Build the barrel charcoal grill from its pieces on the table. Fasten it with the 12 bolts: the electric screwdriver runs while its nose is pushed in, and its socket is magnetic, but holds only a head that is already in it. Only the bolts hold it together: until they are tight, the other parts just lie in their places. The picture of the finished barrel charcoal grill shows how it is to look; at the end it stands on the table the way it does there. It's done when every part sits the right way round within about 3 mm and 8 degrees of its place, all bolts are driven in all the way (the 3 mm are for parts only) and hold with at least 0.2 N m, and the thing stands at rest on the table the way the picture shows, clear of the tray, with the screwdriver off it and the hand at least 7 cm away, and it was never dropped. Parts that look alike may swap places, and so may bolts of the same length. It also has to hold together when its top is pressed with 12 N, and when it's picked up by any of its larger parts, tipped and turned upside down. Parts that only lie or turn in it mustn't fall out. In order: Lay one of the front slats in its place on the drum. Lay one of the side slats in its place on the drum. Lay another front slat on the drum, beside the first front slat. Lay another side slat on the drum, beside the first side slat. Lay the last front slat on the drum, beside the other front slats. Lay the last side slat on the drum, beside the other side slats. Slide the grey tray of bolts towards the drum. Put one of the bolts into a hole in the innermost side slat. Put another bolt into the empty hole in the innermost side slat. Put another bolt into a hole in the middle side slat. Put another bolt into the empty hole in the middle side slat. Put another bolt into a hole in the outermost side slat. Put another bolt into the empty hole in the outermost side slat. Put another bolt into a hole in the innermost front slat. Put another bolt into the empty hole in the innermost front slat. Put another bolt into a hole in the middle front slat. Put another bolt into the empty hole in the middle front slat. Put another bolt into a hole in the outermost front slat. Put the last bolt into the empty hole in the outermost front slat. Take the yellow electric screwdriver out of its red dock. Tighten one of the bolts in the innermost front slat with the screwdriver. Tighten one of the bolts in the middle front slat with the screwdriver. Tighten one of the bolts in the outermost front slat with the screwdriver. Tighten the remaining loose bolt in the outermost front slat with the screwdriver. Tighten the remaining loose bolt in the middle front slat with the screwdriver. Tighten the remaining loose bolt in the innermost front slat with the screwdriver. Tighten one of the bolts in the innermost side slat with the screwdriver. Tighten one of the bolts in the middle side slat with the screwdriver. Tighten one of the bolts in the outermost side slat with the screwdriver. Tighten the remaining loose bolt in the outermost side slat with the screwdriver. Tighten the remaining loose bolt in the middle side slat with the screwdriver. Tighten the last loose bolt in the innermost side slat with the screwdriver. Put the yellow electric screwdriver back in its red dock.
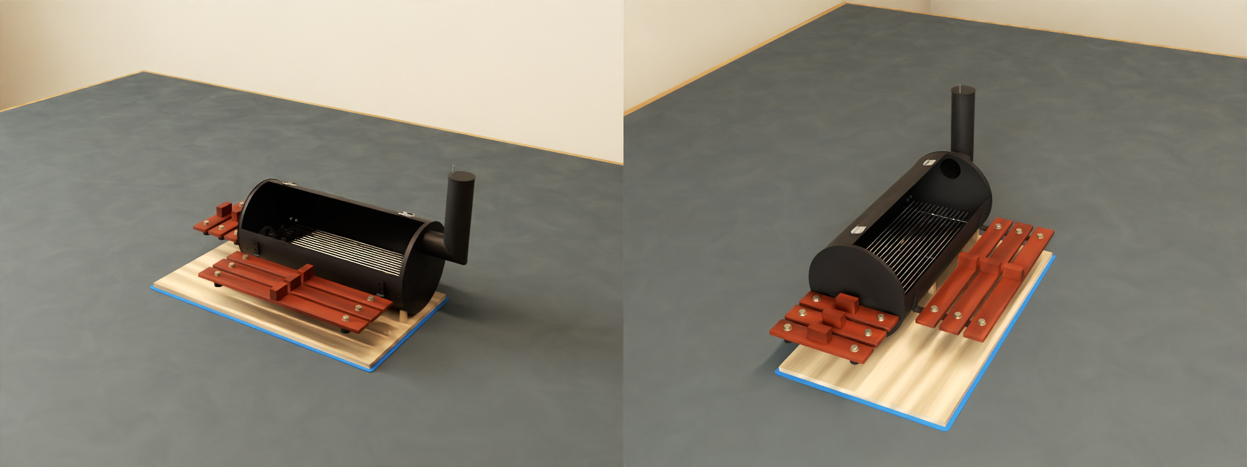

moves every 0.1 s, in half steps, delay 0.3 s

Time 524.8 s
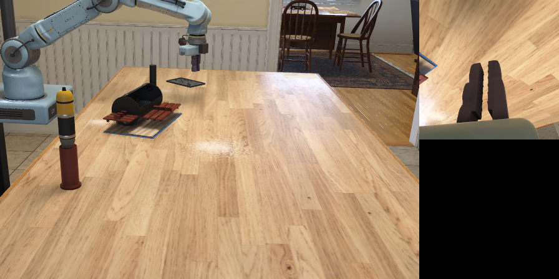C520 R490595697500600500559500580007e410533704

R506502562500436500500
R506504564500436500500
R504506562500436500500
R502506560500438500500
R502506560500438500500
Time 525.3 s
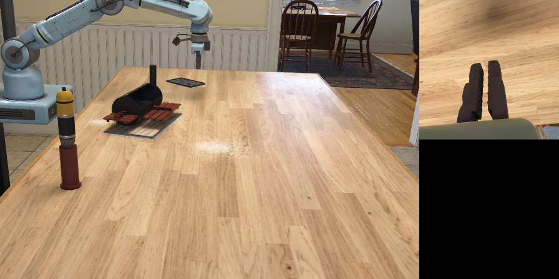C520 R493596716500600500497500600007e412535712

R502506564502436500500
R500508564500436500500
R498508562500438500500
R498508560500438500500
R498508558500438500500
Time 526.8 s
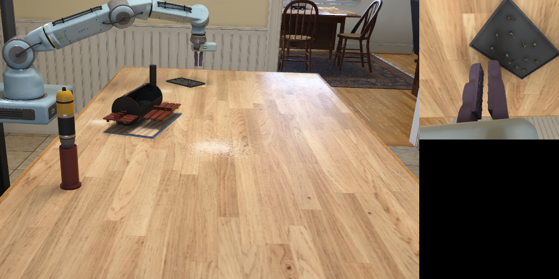C520 R491605766500600500404500472007e416550736

R495532526500458500500
R497522516502470500500
R498514508502482500500
R500504502
hold
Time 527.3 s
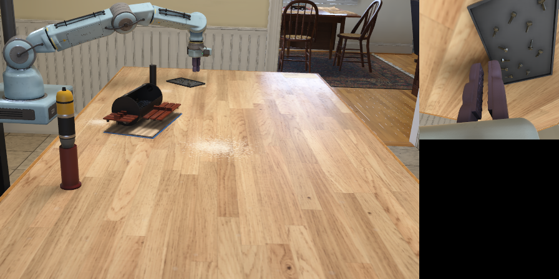C520 R489613776500600500427500432007e416554740

R500502500
hold
hold
hold
hold
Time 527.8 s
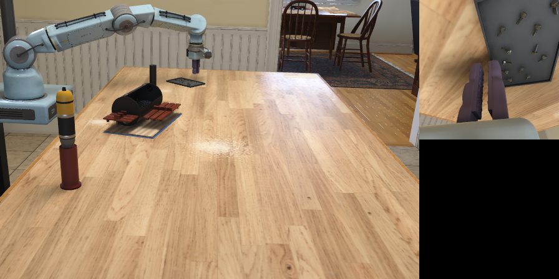C520 R489615777500600500433500426007e417555741

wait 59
R498504502
R494516504
R490532508
R486538508
R490528506
R496510502
hold
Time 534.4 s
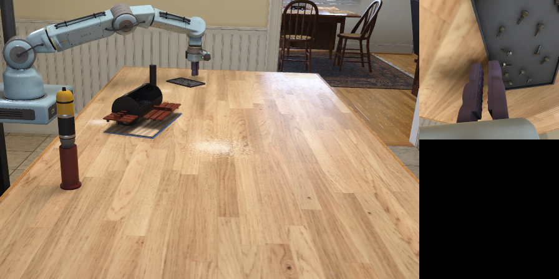C520 R488618778500600500433500426007e417555740

hold
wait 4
R500502500
R500504500
R500508498
R500508498
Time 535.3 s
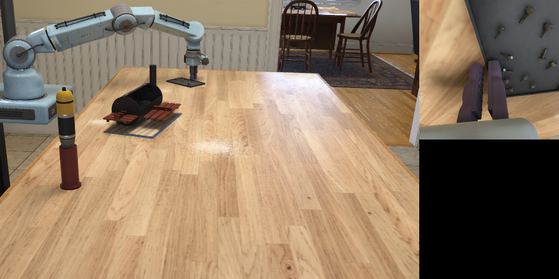C520 R487622779500600500433500426007e417555740

R500506500
hold
R500502500
R500502500500500500493
hold
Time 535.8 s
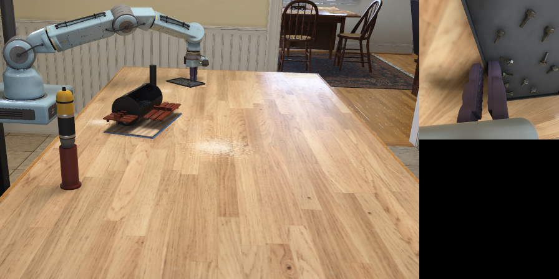C520 R486624779500600500433500426007e417555740

hold
hold
hold
hold
hold
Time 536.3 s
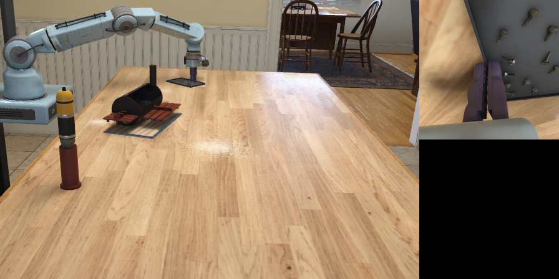C520 R487624779500600501433501426003e417556740

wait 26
R498498498
R498494498
R498490498
R496490494
R494492490
R491494484
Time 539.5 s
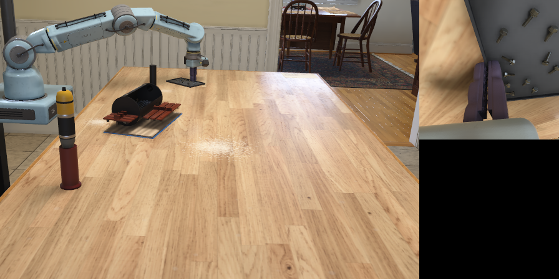C520 R487624779500600500433500426003e417556740

R489496478
R487494470
R487494464
R485496461
R480496455e495468458
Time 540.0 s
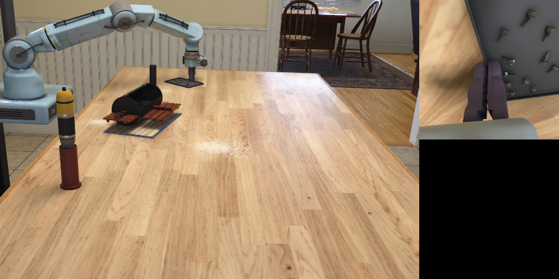C520 R485623776500600501433500426003e417552737

R478496451
R478496447
R478496447
R478498449
R478498455
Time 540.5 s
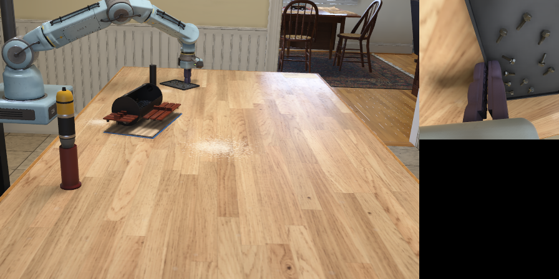C520 R480623765500600501432501426003e415543726

R481496461
R483496465
R487498468
R489498474
R491496482
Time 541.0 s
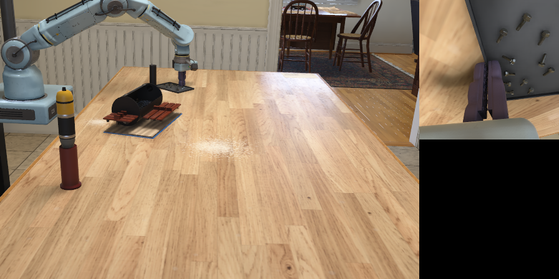C520 R474623752500600501432501426003e411535715

R494496488
R496496492
hold
hold
hold
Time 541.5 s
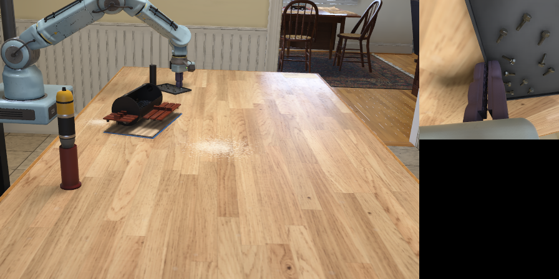C520 R472623747500600500432500426003e410533712

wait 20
R500498500
R500500500
R500502500
R500502500
hold
hold
hold
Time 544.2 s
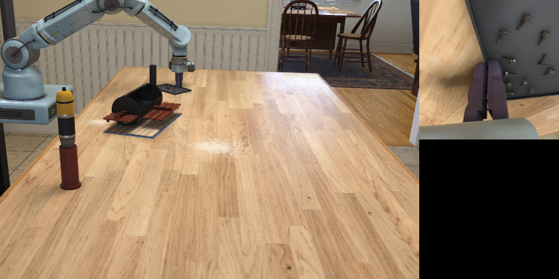C520 R472623747500600500432500426003e410533712

hold
hold
hold
R500502500500498500514
hold
R500500500500500500500
R500500500500500500487
R500500500
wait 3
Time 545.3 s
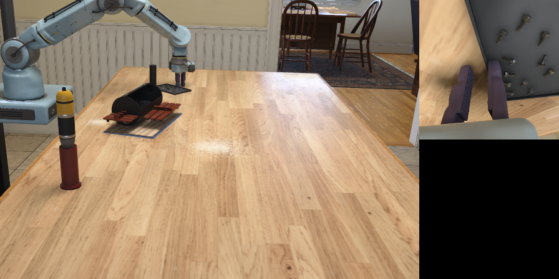C520 R472624747500600500433500426006e410533712

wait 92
R500492500
R498482500
R498482500498506498500
R500492500498512498500
R500496502496524498500
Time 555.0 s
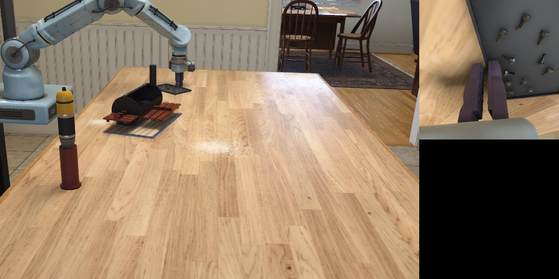C520 R472622747500600500433500426007e410532712

R498492502494536496500
R494488506492548494500
R494486506490556494500
R494488508490558494500
R494490510488558494500
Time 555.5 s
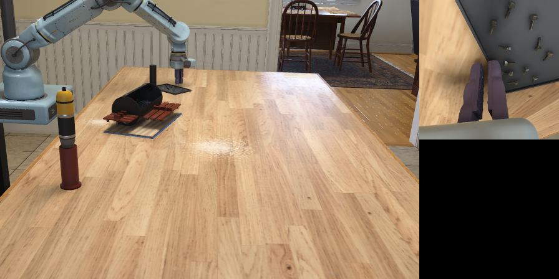C520 R472620747502600496418500442007e408529715

R492492510488560498500
R490492512488560498500
R490492512488560500500
R490492514488560502500
R490494514488558504500
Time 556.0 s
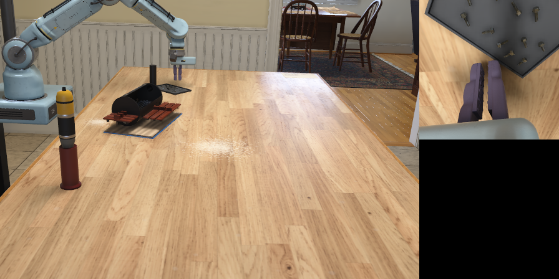C520 R470617750500599485400500495007e405526726

R490494514488558504500
R490494514488558506500
R488496514490558506500
R489494516492558508500
R489494516492558510503
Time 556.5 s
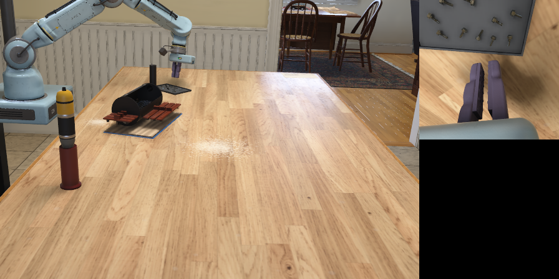C520 R467615754487596477414500551007e406530736

R489496518492560510500
R487494518492558510500
R487494520494560512500
R489496520498560512500
R491496518498560512500
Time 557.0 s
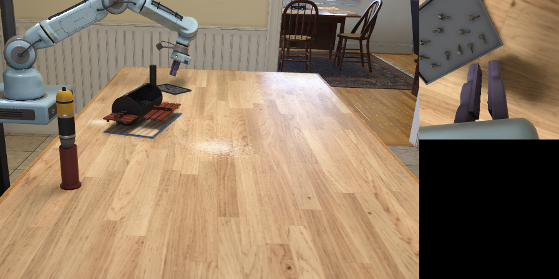C520 R463613759465592484460500591009e409538741

R491494518500558512500
R493496518500554512500
R493496516502548510500
R496498512502536508500
R498498506502522504500
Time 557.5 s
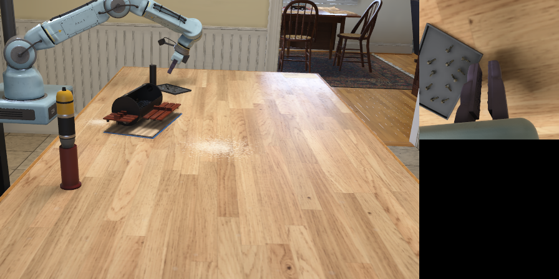C520 R461611764452587507514500599009e411541739

R498500504500512502500
hold
hold
hold
hold
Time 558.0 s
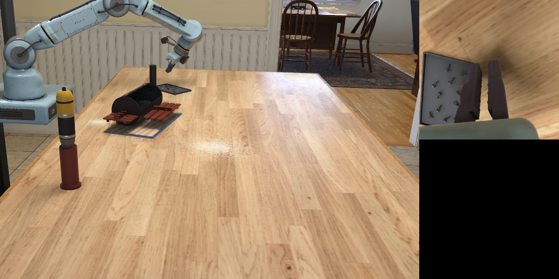C520 R460611766451585517534500594009e411540738

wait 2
B500498500
B500489500
B501475500
B501461500
B501451500
B502446500
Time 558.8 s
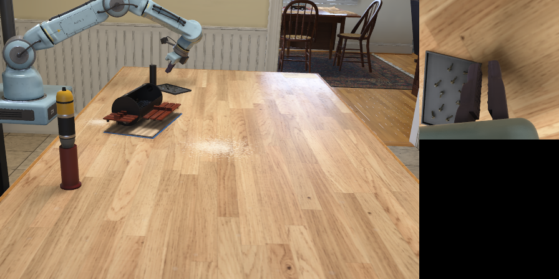C520 R460611762451586517533500594009e411540733

B502446500
B502453500
B501464501
B500478501
hold
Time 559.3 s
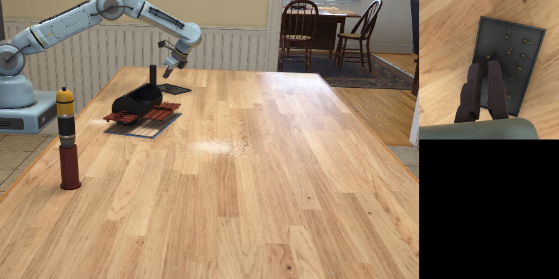C520 R459611734451585517534500594009e410540705

hold
hold
hold
hold
hold
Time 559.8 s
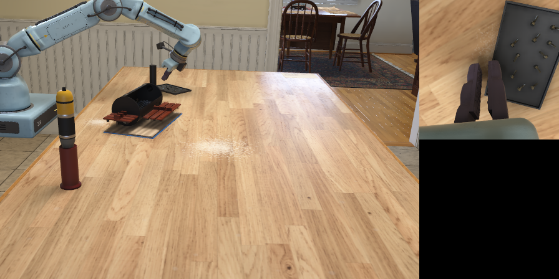C520 R458611729451585517533500594009e409540700

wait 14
R500500502500506502500
R498500504500512502500
R496502508502524504500
R494500512504536506500
R497502516506548508500
